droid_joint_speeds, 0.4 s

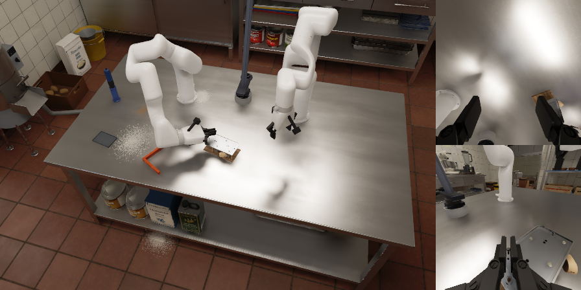R joints -19 39 28 119 48 82 -150, 382 -76 854, -58 80 -17, 81 59 1, 6. L joints -3 -24 11 143 5 61 55, 400 271 971, 0 0 -100, 77 -64 0, 84. Camera 1519 353 2156, -62 -22 -76, -28 96 -4

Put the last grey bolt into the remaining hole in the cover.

[0.00, 0.01, 0.00, 0.00, 0.00, -0.01, -0.01, 1.00, 0.00, 0.00, 0.00, 0.00, 0.00, 0.00, 0.00, 0.05]
